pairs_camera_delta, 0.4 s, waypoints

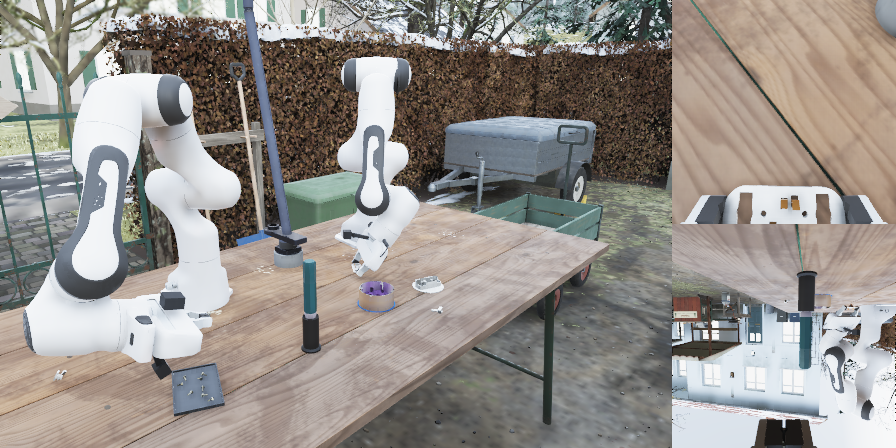R -253 182 913, 81 5 58, -55 -24 80, 2. L 70 134 1514, -58 79 17, -12 -29 95, 72. Camera 1387, 0 -95 -30

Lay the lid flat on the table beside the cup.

R: position x=+0 y=+0 z=+0 grip=-2 | L: position x=-4 y=+18 z=+6 rotation rx=+0.0 ry=-0.6 rz=+0.1 grip=-10
